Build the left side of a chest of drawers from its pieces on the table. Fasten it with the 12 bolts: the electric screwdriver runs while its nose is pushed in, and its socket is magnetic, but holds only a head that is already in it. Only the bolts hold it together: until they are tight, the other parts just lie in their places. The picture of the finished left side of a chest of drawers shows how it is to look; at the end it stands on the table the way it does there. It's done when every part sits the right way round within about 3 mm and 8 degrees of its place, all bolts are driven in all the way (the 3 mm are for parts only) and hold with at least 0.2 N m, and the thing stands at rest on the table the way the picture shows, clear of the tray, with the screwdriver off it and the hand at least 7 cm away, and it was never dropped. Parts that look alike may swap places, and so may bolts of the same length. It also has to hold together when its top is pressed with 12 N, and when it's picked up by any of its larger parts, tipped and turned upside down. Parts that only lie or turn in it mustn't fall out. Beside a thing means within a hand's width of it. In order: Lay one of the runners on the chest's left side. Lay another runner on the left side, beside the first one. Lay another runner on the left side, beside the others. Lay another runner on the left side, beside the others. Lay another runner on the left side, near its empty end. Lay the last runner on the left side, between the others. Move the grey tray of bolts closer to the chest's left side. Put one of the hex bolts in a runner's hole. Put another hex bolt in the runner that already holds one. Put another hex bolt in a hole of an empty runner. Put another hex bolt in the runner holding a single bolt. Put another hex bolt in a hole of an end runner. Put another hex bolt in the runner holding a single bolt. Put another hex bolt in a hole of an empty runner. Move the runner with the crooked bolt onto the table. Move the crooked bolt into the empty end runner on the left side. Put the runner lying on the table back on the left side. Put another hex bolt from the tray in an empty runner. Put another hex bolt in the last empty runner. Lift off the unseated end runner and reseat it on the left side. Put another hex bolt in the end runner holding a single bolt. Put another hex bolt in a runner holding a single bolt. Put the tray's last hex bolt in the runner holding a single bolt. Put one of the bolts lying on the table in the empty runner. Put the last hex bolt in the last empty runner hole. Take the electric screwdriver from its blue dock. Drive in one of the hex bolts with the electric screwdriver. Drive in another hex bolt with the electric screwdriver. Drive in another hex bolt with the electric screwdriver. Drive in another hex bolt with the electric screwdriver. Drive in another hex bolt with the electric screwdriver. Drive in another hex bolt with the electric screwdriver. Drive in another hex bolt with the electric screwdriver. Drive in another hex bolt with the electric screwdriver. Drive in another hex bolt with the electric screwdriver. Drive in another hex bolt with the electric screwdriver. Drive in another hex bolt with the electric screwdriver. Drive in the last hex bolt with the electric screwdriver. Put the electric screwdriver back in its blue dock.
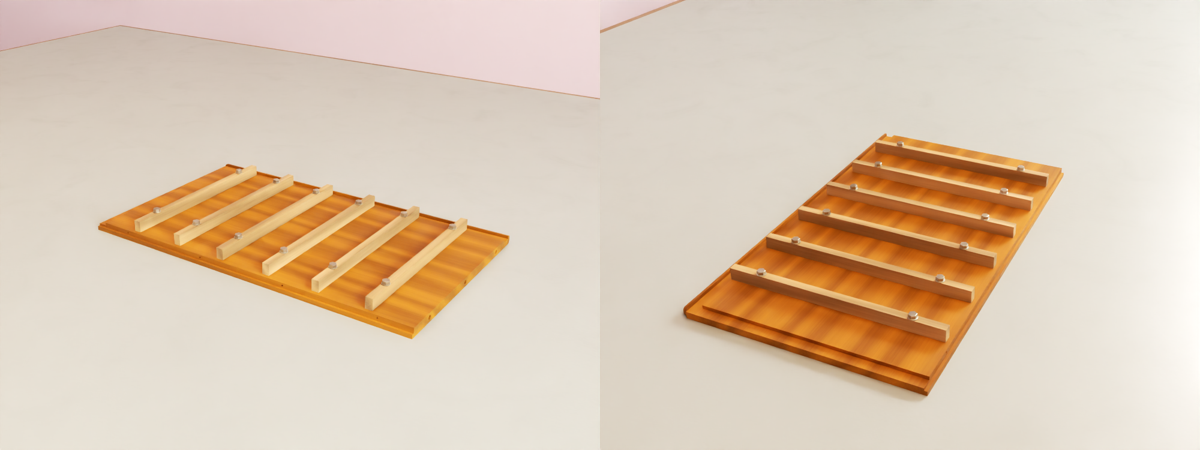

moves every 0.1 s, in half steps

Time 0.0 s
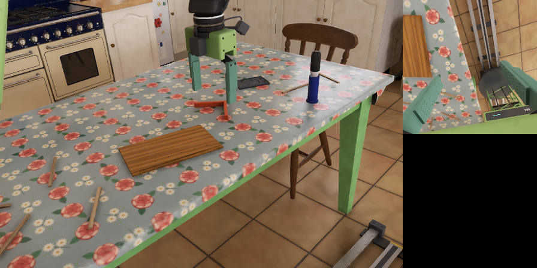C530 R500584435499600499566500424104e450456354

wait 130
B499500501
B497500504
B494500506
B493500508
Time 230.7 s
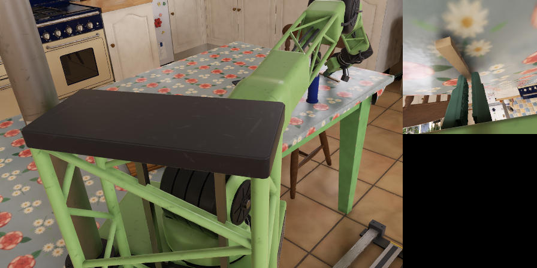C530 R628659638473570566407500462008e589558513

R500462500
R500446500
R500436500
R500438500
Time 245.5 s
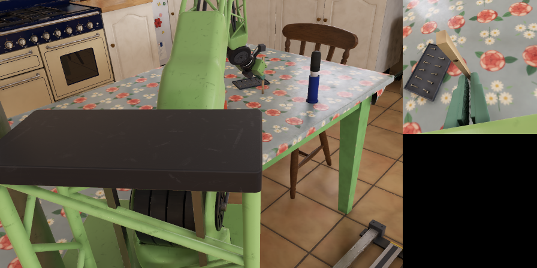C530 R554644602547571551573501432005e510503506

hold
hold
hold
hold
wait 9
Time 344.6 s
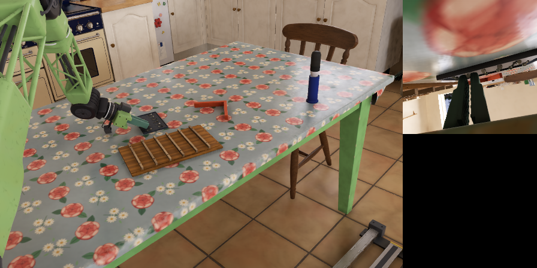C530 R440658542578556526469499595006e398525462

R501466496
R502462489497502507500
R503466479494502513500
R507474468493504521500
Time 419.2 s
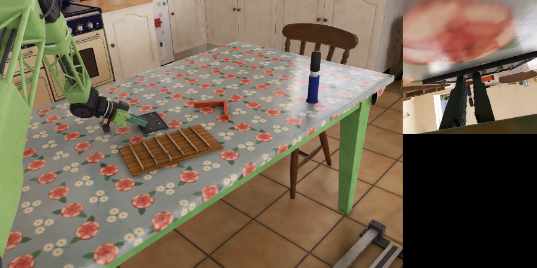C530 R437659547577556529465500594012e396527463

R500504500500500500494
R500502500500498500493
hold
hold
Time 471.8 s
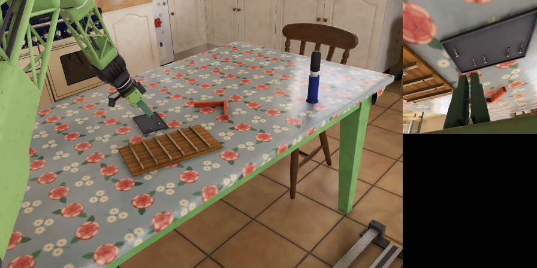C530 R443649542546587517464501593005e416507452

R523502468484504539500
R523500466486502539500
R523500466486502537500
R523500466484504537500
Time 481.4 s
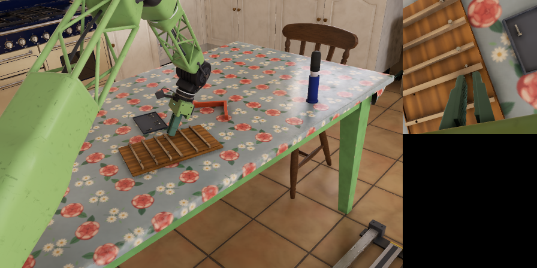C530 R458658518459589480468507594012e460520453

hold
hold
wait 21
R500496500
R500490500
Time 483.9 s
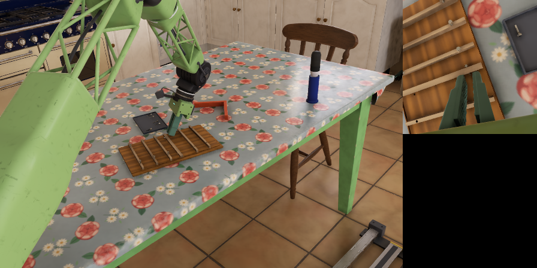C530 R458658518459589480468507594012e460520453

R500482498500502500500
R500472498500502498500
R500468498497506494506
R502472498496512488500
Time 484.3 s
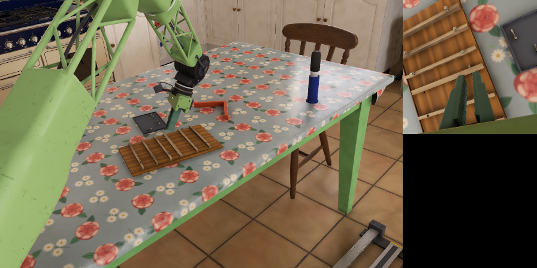C530 R458652518461590480471509595018e459515451

R505482495493516483500
R505488493492520477500
R505498491490524473500
R504498487490526473500
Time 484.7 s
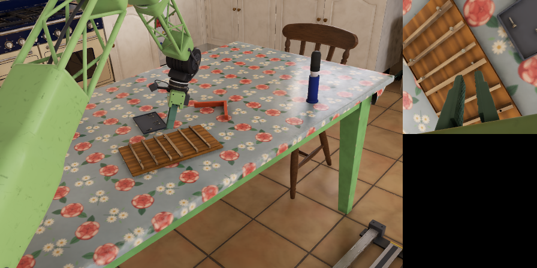C530 R459650516472594480486517598018e455510449

R506498487490526473500
R506498487490524473500
R504502487489524471500
R504500487489526471500
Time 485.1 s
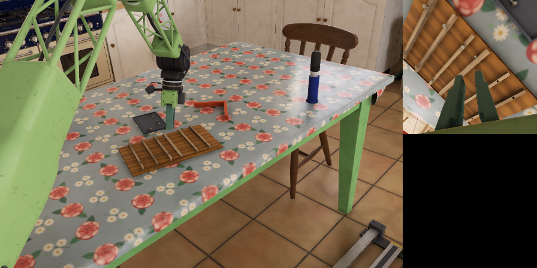C530 R461650513489596476512526596018e449507448

R506500487490526473500
R506500487490524473500
R504500487489524471500
R504498485489526471500
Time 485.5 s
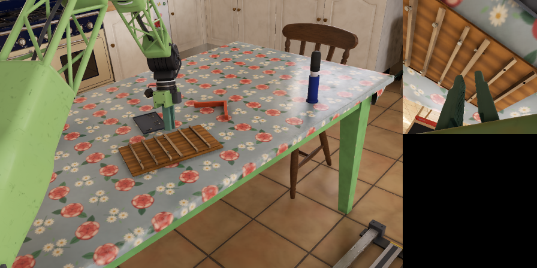C530 R462650510503595469535528589018e444507449

R506498485490526473500
R504498485490524473500
R502498488490524473500
R504498487490526473500
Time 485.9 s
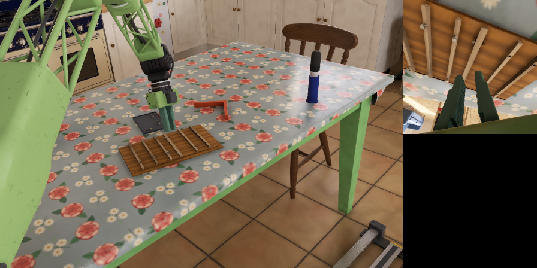C530 R463649507515591461556525579018e440508451

R506498485487526472500
R506498485487524472500
R504496487490524473500
R506496485490526473500
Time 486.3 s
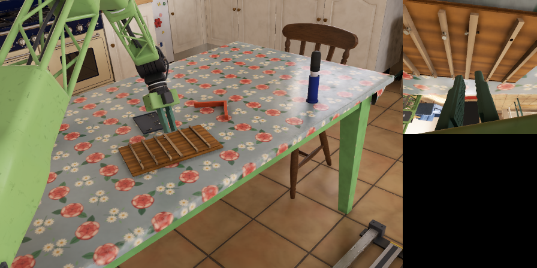C530 R464648504524583450574517565018e437512454

R506498485490526473500
R504498485490526473500
R502496488490524473500
R502498489490520477500
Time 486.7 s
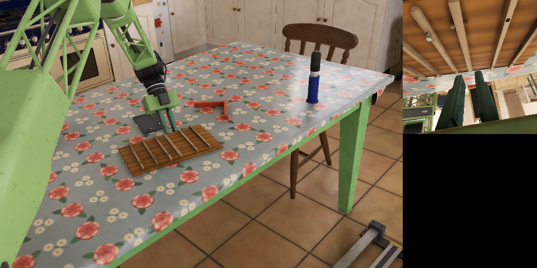C530 R465648501529574440587505549018e435517457

R503500491491516483500
R503498493494510489500
R501498496497506492500
hold
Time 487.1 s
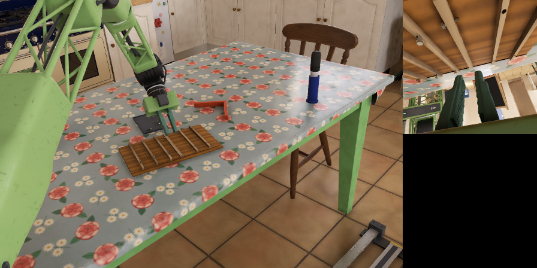C530 R466647500531570435591500542018e435521459

hold
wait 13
R498506500
R498514500
R498524500
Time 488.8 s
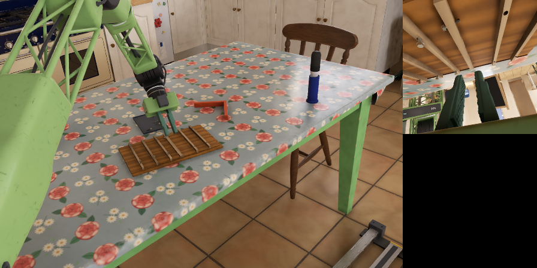C530 R466649500531570435591500542018e435522460

R498534500
R498538500
R500532498
R500520498
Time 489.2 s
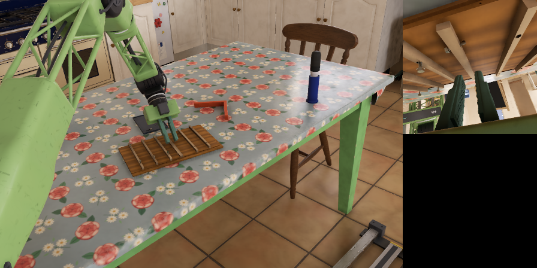C530 R465656500531570435591500542018e435526462

R500516500
R500512502
R500508500
hold
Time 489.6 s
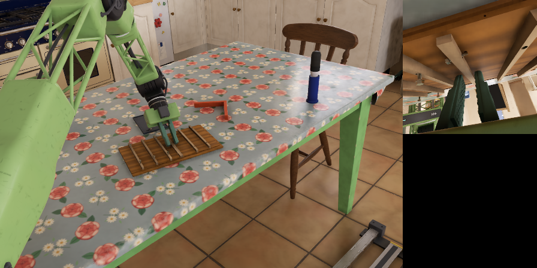C530 R465658500531570435591500542018e435528463

hold
hold
hold
hold
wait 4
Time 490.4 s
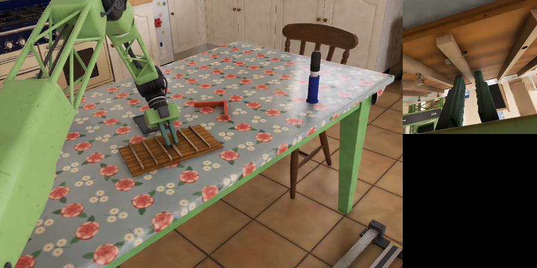C530 R465658500531570435591500542018e435528463

hold
hold
hold
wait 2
R500502500500500500491
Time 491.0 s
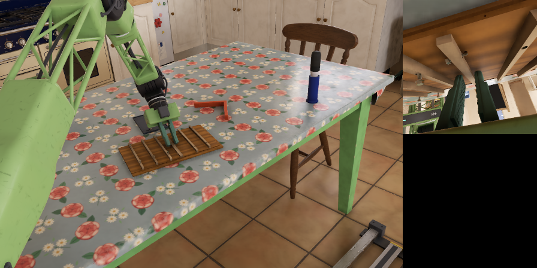C530 R465658500531570435591500542018e435528463

R500502500500500500491
R500502500500500500492
R500502500500500500495
hold
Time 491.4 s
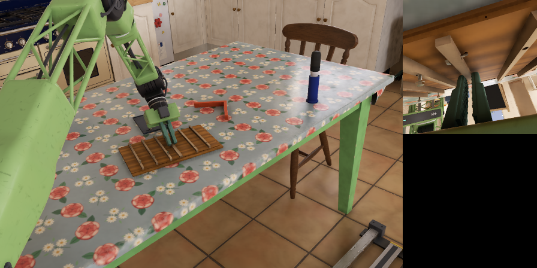C530 R465658500531570435591500542008e435528463

hold
hold
hold
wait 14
R502496500
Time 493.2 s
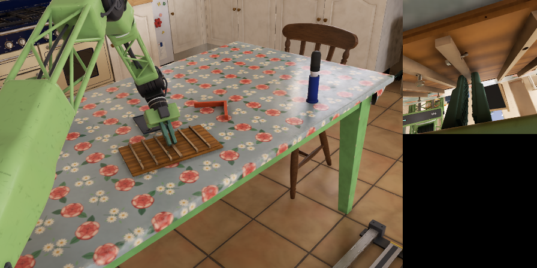C530 R465658500531570435591500542008e435528463

R502492502
R502482500
R500476500
R500468500
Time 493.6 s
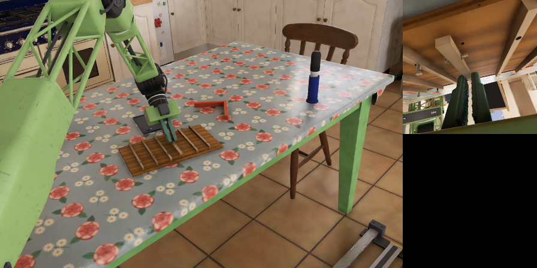C530 R466655500531570435591500542008e435526462

R498466500
R488466504500504500500
R475470508500510500500
R452482518500518500500
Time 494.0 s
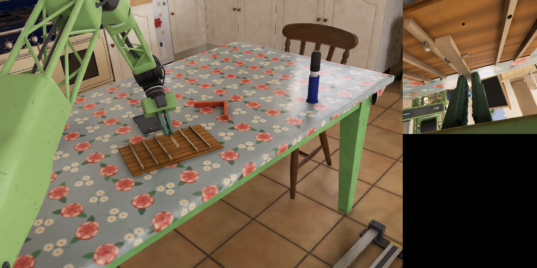C530 R464649500529570435591500541008e433522460

R427492528498526500500
R409498537498532500500
R397500541500536500500
R391500541500538500500
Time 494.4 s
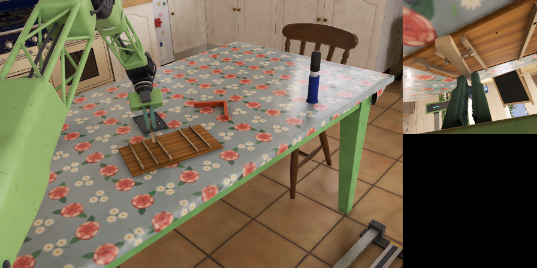C530 R445647508514570430598499519008e427527463

R389500542500540502500
R389500542498540502500
R393502541500540502500
R393508543500538500500
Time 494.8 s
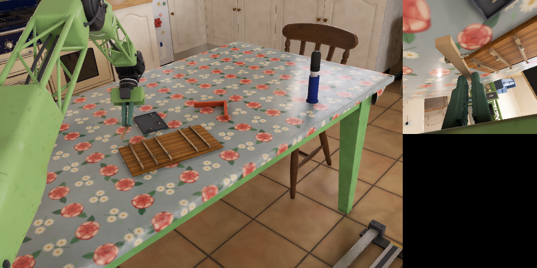C530 R425647515496569428600499494008e421535467

R395508543500536500500
R411516538500532502500
R432524529500524502500
R456530517500516502500
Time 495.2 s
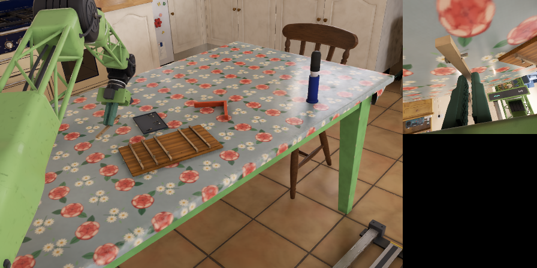C530 R403650524478569431595499469008e415542470

R477536506
R494528499500504500500
R498516498
R500510498
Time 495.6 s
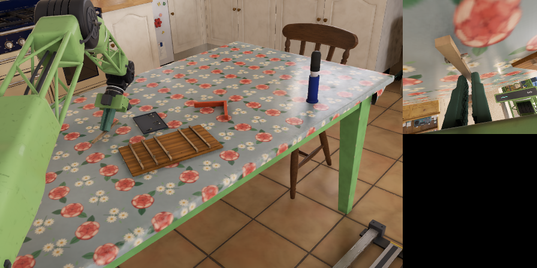C530 R400655524476569432594500466008e414546472

hold
hold
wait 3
R500502500
R500504500
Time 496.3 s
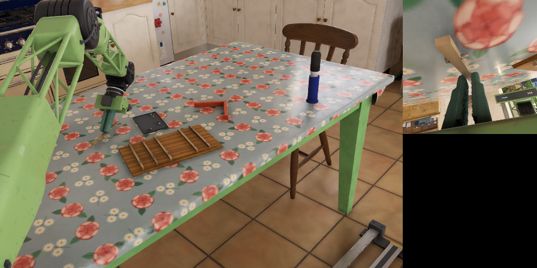C530 R400656524476569432594500466008e414546472

R500504500
R500504500
R500504500
R500506500
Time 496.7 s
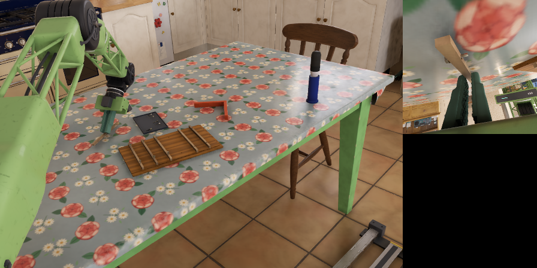C530 R400657524476569432594499466008e414547472

hold
R500504500
R500504500
R500506500
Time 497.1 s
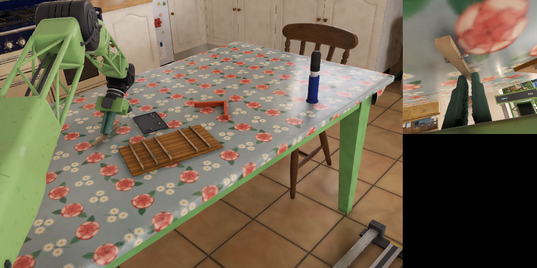C530 R400658524476569432594499466008e414548472

R500504500
R500504500
R500504500
R500504500
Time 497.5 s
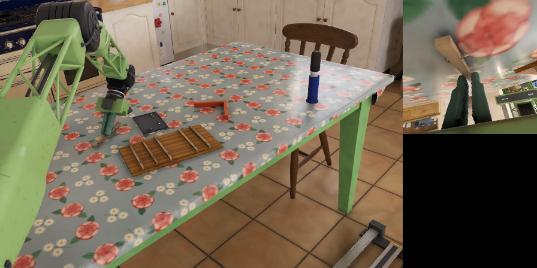C530 R400659524476569432594499466008e414548472

R500504500
R500504500
R500504500
R500504500
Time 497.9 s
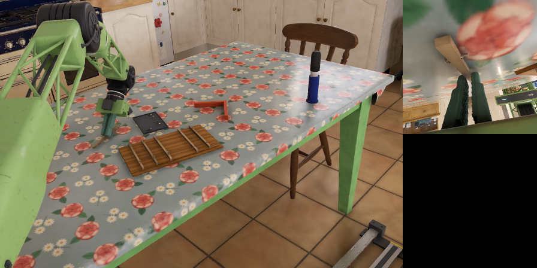C530 R400660524476569432594499466008e414549473

R500504500
R500506500
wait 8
R500504500
hold
hold
hold
hold
hold
hold
hold
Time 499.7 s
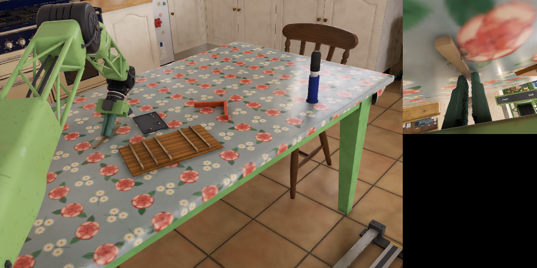C530 R400660524476569432594500466008e414549473

R500504500500500500514
R500504500500500500510
hold
hold
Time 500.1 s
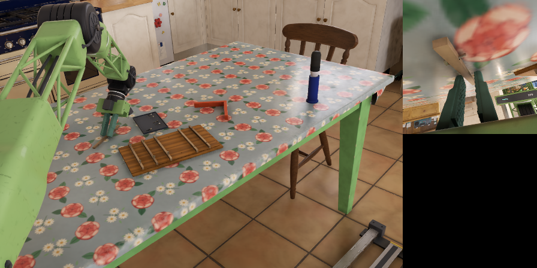C530 R400660524475569432594500466017e414549473

hold
R496506501
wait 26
R496504501
R496498501
R494488501
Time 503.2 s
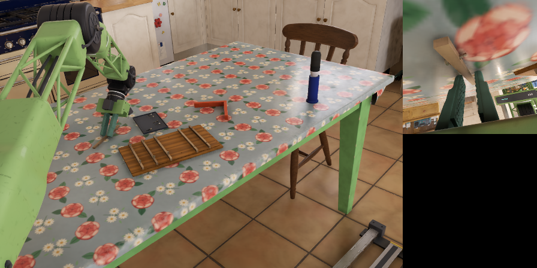C530 R400660524476569432594499466018e414549473

R496470501
R500460502502498502500
R503460504502494502500
R503466504505490503508
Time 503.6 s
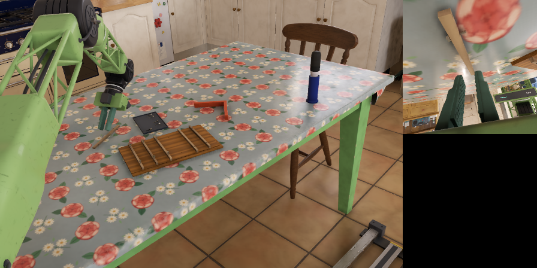C530 R400653525476570432595501468018e414544471

R501476508509484505500
R504486510513476506500
R502498514515470506500
R504500514517468507500
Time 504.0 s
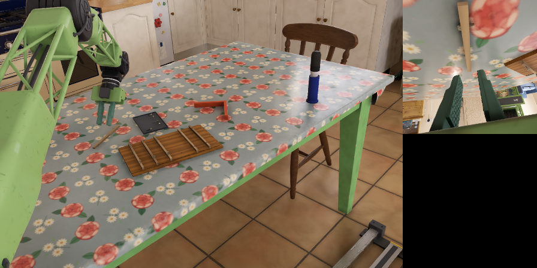C530 R401649527484575435598507484026e411540470

R502502514517468507500
R504504514517468507500
R502504514518466509500
R504502514520466509500
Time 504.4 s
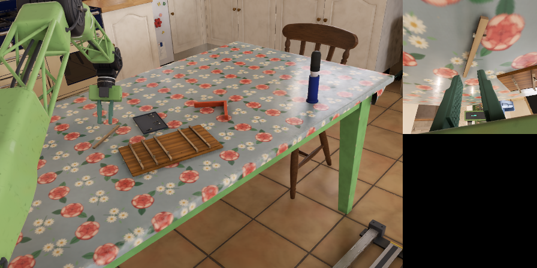C530 R401650530493581442599513506026e408536468

R502502514519468507500
R500502514517468507500
R501502516517466507500
R502502516519466507500
